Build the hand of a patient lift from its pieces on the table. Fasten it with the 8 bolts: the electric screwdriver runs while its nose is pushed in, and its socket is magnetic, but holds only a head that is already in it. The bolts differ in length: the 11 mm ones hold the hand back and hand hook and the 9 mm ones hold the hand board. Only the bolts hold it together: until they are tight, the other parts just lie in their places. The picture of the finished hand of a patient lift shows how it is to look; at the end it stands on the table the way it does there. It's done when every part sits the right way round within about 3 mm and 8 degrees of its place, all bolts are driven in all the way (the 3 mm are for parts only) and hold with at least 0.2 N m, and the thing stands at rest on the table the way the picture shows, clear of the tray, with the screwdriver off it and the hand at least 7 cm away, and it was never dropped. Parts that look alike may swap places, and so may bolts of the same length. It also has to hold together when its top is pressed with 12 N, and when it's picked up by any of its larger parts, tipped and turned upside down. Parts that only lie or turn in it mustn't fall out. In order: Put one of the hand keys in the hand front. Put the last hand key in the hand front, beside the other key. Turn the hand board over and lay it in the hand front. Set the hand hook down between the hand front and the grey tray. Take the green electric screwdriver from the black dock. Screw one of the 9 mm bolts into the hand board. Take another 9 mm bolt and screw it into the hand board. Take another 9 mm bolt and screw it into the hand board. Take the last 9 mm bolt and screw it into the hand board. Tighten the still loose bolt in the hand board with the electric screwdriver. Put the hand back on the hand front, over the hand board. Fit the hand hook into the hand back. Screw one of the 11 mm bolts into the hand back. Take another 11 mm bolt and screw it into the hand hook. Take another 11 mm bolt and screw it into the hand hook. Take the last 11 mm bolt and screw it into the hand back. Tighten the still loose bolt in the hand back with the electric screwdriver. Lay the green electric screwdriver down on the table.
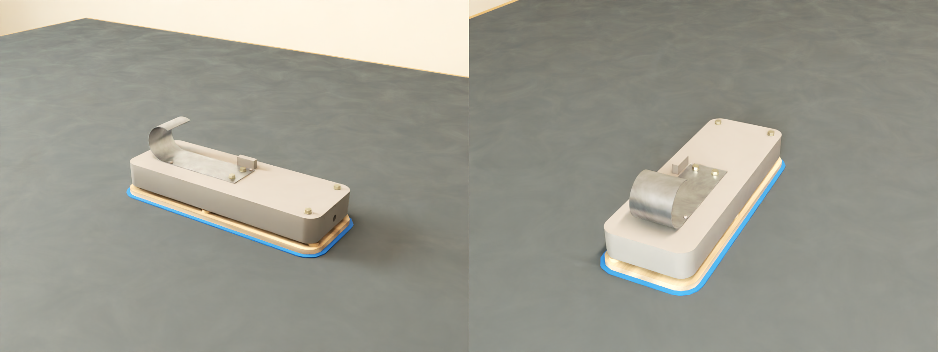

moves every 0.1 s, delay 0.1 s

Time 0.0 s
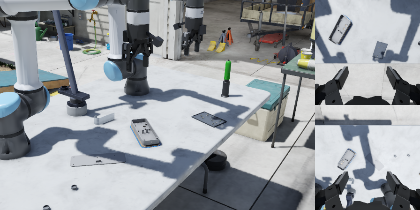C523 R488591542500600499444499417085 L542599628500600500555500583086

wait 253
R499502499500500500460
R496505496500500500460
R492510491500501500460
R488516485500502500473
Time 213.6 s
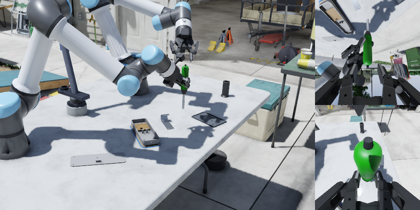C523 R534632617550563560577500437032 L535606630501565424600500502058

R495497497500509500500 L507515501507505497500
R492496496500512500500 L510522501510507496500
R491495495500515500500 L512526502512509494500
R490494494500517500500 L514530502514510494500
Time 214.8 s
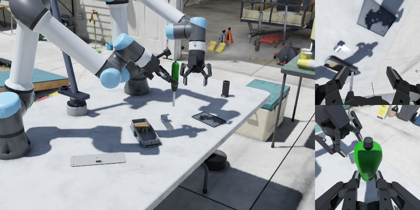C523 R522626611576563517522501402032 L549640633498595468591488459086

R487496494499519500500 L511531502515510493500
R487496494499519500500 L511530502514510493500
R487497494499518501500 L510530502514510493500
R487497494499518501500 L510531502514510493500
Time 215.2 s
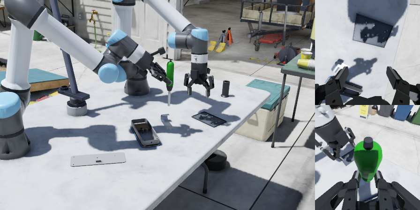C523 R517624608578563496494501400032 L554653634504599488582490444086

R487497494499518500500 L511531502514510493500
R486497494500519500500 L511530502513509493500
R486498493500518501500 L508526501512508494500
R487499493499518501500 L507521501510507495500
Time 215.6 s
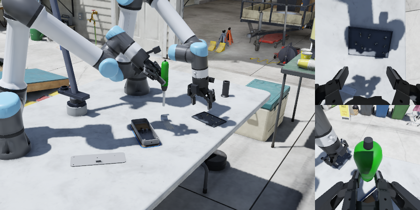C523 R511623605574563476468501405032 L559667635513599508572496430086

R487499494499518501500 L505514500506505496500
R487499495499518501500 L503508500503503497500
R488499495499515500500
R491499496499512500500 L500501500
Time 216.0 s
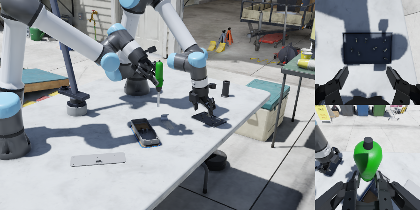C523 R505623602564564457444500417032 L561674635519597517566500425086

R494499497500508501500
R496499499500505501500
hold
hold
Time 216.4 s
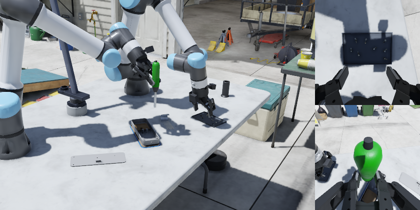C523 R502623601557564449433500425032 L561674635520597517566500425086

hold
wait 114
L501500500501500500460
L502499500501501500460
L504498500500503500460
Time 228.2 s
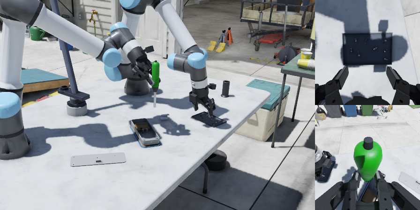C523 R502623601557564448433500426032 L561674635520596518566501424086

L507497500500507499500
L510497501500509499500
L514497501501512498500
L517498501501515498469
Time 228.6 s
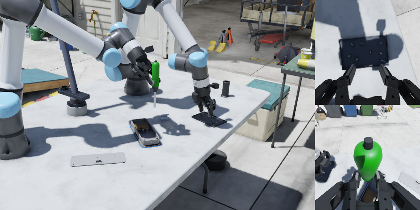C523 R502623601557564448433500426032 L565673635522596516557500418045

L518500501501516498500
L517503501501516497500
L516506500501516497500
L514509501501516497500
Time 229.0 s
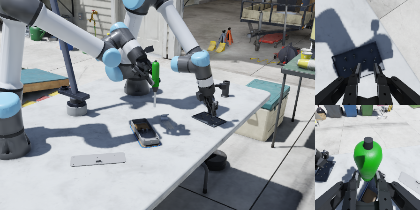C523 R502623601557564448433500426032 L572673635529595511535500406030

L511509501500514498500
L509509500500511498500
L507507500500508498500
L504505501500505499500
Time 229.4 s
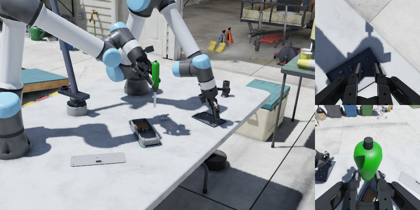C523 R502623601557564448433500426032 L578677636533594505515500401030

hold
L501501500500501500500
L500500500
hold
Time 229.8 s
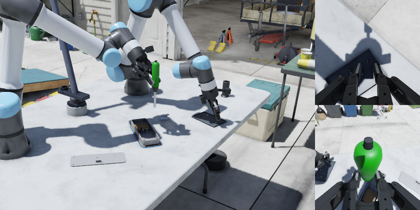C523 R502623601557564448433500426032 L578678636534594505512500401030

hold
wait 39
L500500500500500500479
L501500500500500502500
L501500500500500505500
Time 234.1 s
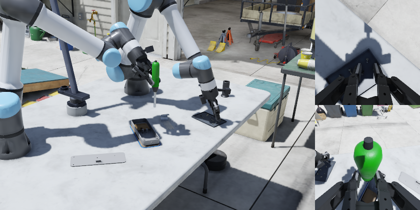C523 R502623601557564448433500426032 L578678636533594505513500401019

L501500500499500509500
L501500500498500512500
L502501500498500515500
L502501500498500518500
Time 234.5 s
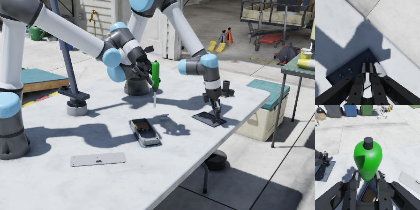C523 R502623601557564448433500426032 L578678636519598503513501401008

L502501501498500519500
L502501501497500519500
L502501501497500518500
L502501500498500517500
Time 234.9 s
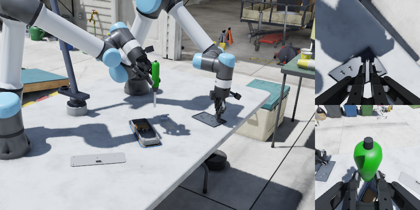C523 R502623601557564448433500426032 L579679636492600499513500401008

L502501500498500515500
L502502501499500511500
L501503500499500507500
L500504500
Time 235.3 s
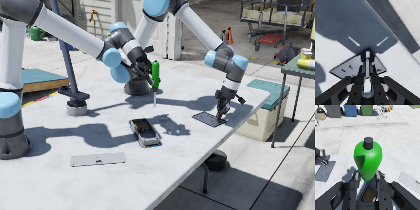C523 R502623601557564448433500426032 L580680636473596497512501401008

L500504500500500501500
L500503500
L500503500
hold
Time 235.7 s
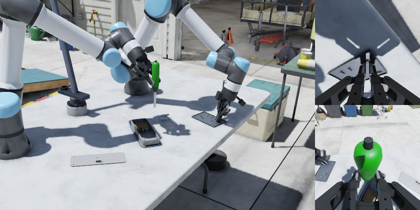C523 R502623601557564448433500426032 L580681636471596497512501401008

hold
hold
hold
hold
hold
hold
hold
hold
hold
L500501500
hold
hold
hold
hold
hold
hold
hold
hold
hold
L500502500
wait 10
L500503500500500500495
hold
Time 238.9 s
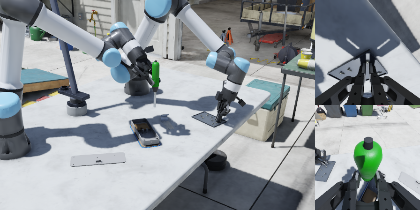C523 R502623601557564448433500426032 L580681636471596497512501401007

hold
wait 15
L500502501
L500498501
L500494501500499501500
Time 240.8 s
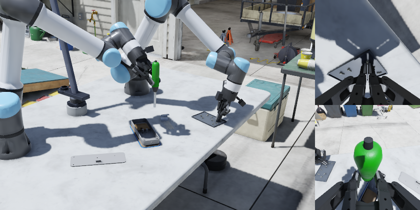C523 R502623601557564448433500426032 L580681636471596497512500401002

L499488500500496501500
L497484499501494501500
L496484499501490501500
L494488499502486503500
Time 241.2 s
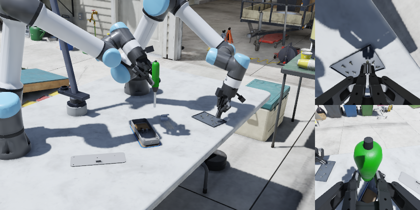C523 R502623601557564448433500426032 L579676636471595495520501402002

L493491499502483503500
L493493498502482503500
L493494498502482504500
L493494498502482504500
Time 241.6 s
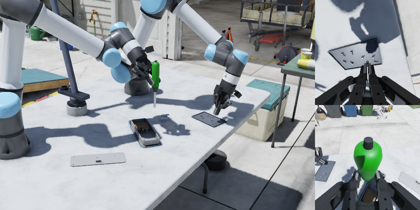C523 R502623601557564448433500426032 L576672635468594490544506410002

L493494499502482504500
L493494499502482504500
L493494499502482505500
L493495499503482505500
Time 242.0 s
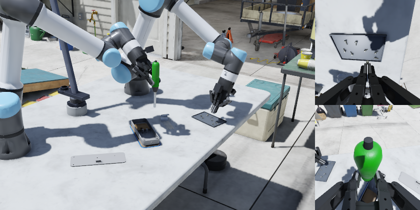C523 R502623601557564448433500426032 L573670635466593484566512426002

L493495499503483505500
L492494498502482505500
L493494499502482505500
L493494499503483506500
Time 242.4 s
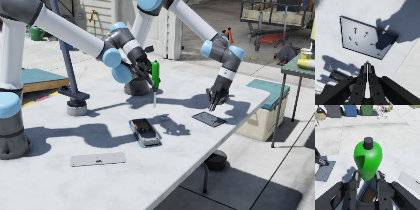C523 R502623601557564448433500426032 L570667634464591478583520448002

L493494499503483506500
L493494498503483506500
L493495499503483507500
L492495499503483507500
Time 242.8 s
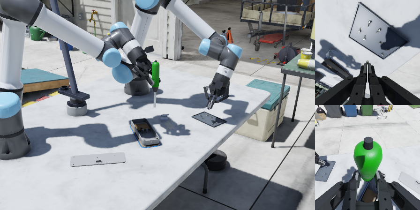C523 R502623601557564448433500426032 L567665634463589473591530472002

L493495499503483507500
L493496498503483507500
L492498498503483507500
L491499498503483507500
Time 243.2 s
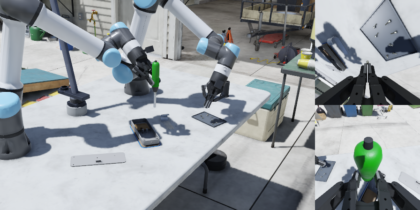C523 R502623601557564448433500426032 L563663633461586467591540498002

L491499499503484508500
L491499498503484508500
L491500498503484508500
L491500499504484509500
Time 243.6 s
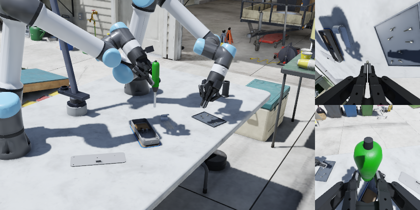C523 R502623601557564448433500426032 L559662632461583461584550523002

L491500499504483509500
L491500498503484509500
L491500498503484509500
L491499499503484509500
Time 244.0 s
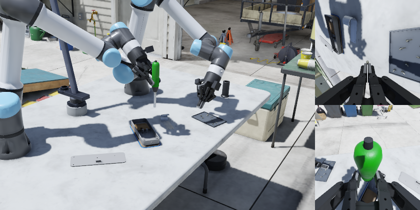C523 R502623601557564448433500426032 L555662631460580456567559545002

L491499499503485510500
L491500498504485510500
L491500498504485510500
L491499498503485510500
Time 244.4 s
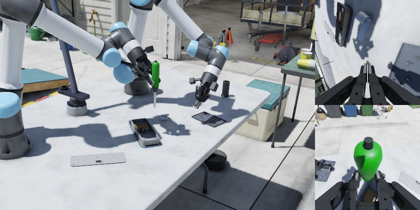C523 R502623601557564448433500426032 L551662631459577451545564562002

L491499499503485511500
L491500499504485511500
L490500499504485511500
L491500498503486511500
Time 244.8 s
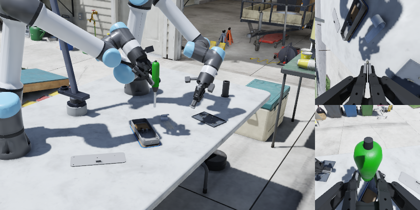C523 R502623601557564448433500426032 L547662630459573445519565573002

L491500498503486512500
L491500499504486512500
L491501499504486511500
L492502499503486512500
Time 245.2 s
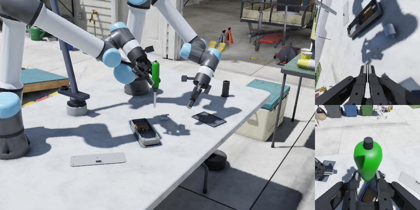C523 R502623601557564448433500426032 L543662629459569440491562578002

L491502498503486512500
L491502498504487512500
L491503498504487513500
L492503499503487513500
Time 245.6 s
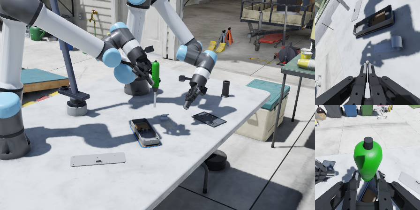C523 R502623601557564448433500426032 L539663628460565436464553577002

L491503499503487513500
L492503498503487513500
L491503498503487513500
L491503499503488514500
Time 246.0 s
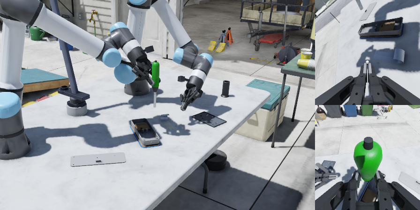C523 R502623601557564448433500426032 L536664628460560431439540569002

L491502499503488514500
L492502499503488514500
L492502498503488514500
L491503498503489514500
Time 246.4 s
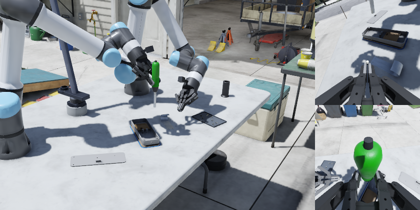C523 R502623601557564448433500426032 L532665627461555426421521557002

L492502499503490513500
L493502500503491512500
L495501499502493509500
L497501499501496505500
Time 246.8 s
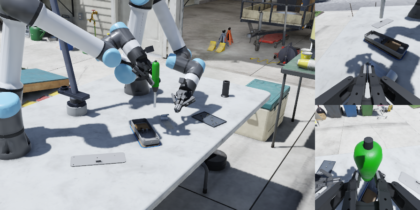C523 R502623601557564448433500426032 L529666627462552423411503546002

hold
L500500500500499501500
hold
L500500500
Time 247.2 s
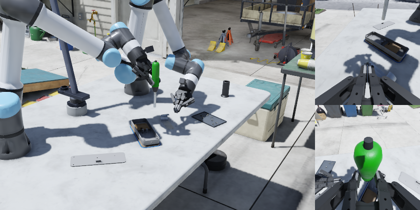C523 R502623601557564448433500426032 L528666626463551422410500543002

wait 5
R502499502
R505500505
R510500510
R515500515
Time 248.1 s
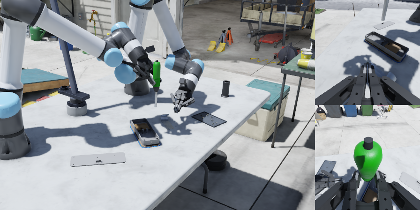C523 R503623602557564448433500426032 L528666626463551422410500543002

R521500520499500499500
R526501525
R528503528
R529507528500499499500
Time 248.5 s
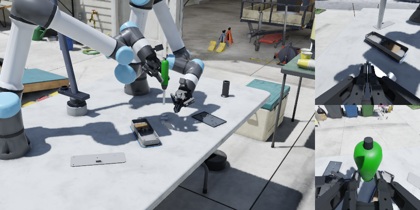C523 R513624612557563447433499426032 L528666626463551422410500543002

R526510525
R521512521
R515510515500499498500
R509508509
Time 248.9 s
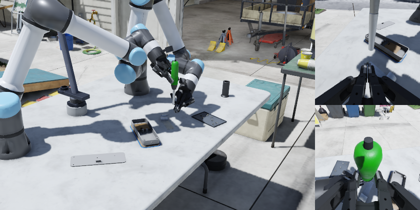C523 R524628622557563447433499426032 L528666626463551422410500543002

R505505505
R502502502500500500500
hold
hold
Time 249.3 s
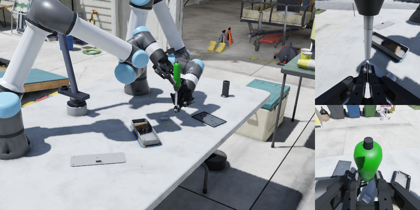C523 R526630624558562448433500426032 L528666626463551422410500543002

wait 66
R500500501
hold
R501500502
R502500502
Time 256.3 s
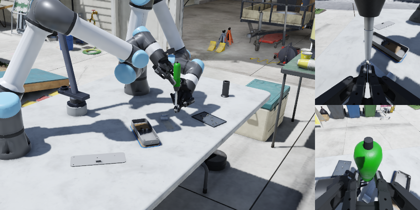C523 R526630624558562448433500426032 L528666626463551422410500543002

R501501502
R501501501
R501501501
R500501500
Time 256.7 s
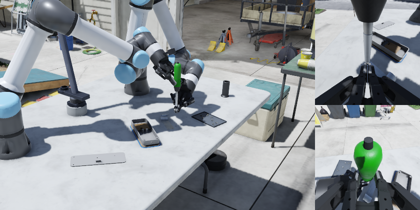C523 R526631625558562448433500426032 L528666626463551422410500543002

R499501500
R500501500
R500501500
R500501500
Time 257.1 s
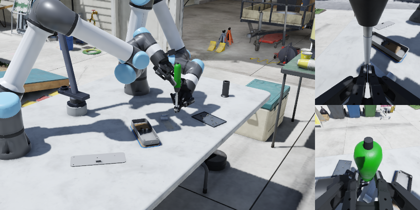C523 R526632625558562448433500426032 L528666626463551422410500543002

hold
hold
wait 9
R500499500500498500500
R500499500500496500500
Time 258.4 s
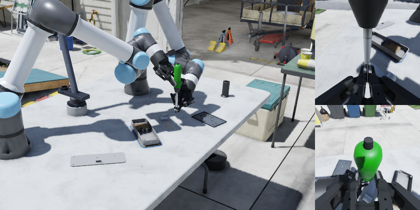C523 R526632625558562448433500425032 L528666626463551422410500543002

R499499500500493500500
R499500500500489500500
R500500500500485500500
R500500499500483500500
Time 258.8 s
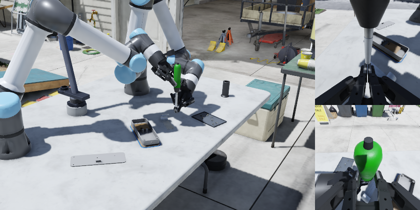C523 R526632625565563456444500417032 L528666626463551422410500543002

R500500499500483499500
R500499499500483499500
R500500499500482500500
R500499499500482500500
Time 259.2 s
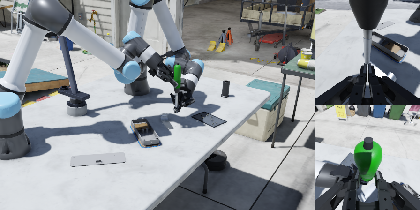C523 R526632625574562474468499405032 L528666626463551422410500543002

R500500499500482500500
R500500499500482500500
R500499499500482500500
R500499499500482500500
